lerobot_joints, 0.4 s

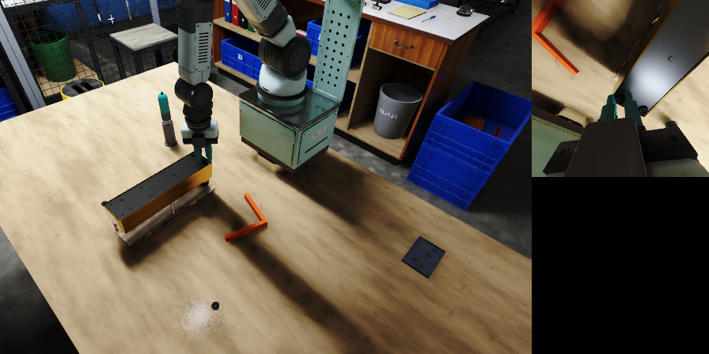R joints 6 32 1 139 -3 12 -47, 299 -57 133, -5 0 -100, 71 -71 -4, 18. Camera 754 585 790, -55 -48 -68, -69 72 4
{"j1.pos": 6.2, "j2.pos": 32.0, "j3.pos": 1.2, "j4.pos": 139.1, "j5.pos": -3.4, "j6.pos": 11.8, "j7.pos": -46.8, "grip.pos": 19}

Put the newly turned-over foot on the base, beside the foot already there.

{"j1.pos": 6.0, "j2.pos": 32.7, "j3.pos": 1.1, "j4.pos": 139.0, "j5.pos": -3.4, "j6.pos": 11.2, "j7.pos": -46.7, "grip.pos": 15}
